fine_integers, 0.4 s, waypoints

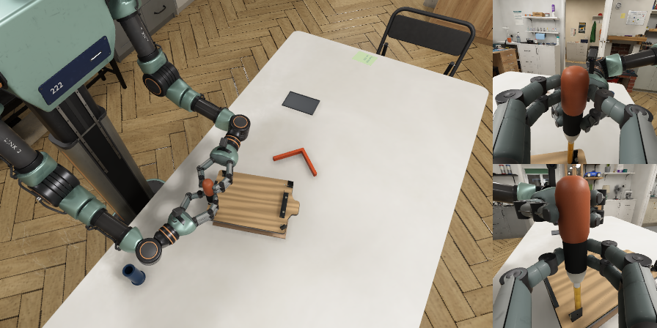R 489 -18 204, 20 98 -5, 98 -20 2, 22, tips 0 -19 145, 12 20 146, -12 20 146. L 488 -5 254, 14 -99 0, -99 -14 0, 28, tips 0 22 145, 12 -23 146, -12 -23 146. Base. Camera 866 -347 1088, -32 46 -83, 86 50 -5
48853,-1768,20363,-13830,-11599,-13444,2237,0,-1925,14513,1152,2028,14582,-1151,2015,14584,48844,-478,25441,13177,-11389,13142,2752,0,2200,14504,1152,-2262,14585,-1151,-2261,14620,0,0,0

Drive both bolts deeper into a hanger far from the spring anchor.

48900,-1866,20669,-13339,-11912,-13045,2453,0,-2152,14517,1151,2149,14598,-1151,2231,14595,48710,-410,25552,13642,-11043,13597,1304,0,-1010,12899,1151,322,13519,-1151,527,13341,-13,-21,-1
